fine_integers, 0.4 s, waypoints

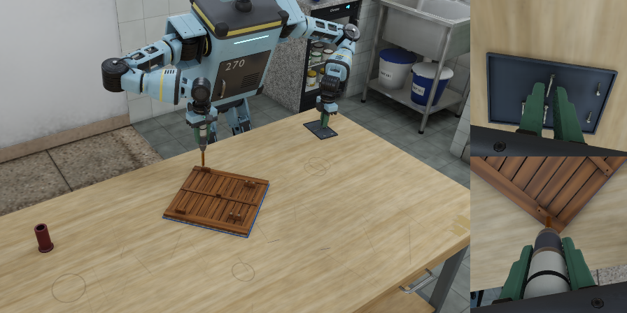R 314 -337 172, 1 0 -100, 2 -100 0, 31. L 309 320 30, 0 0 -100, 98 -20 0, 12. Base. Camera 1628 -1096 1143, -67 47 -57, 56 83 3
31441,-33738,17164,-31375,-247,-88,3132,30915,31963,3005,24335,19857,-42,1178,0,0,0

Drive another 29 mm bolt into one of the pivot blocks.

31448,-33630,17077,-31386,-259,-86,139,30906,31970,3004,24335,19855,-41,1178,7,-6,0
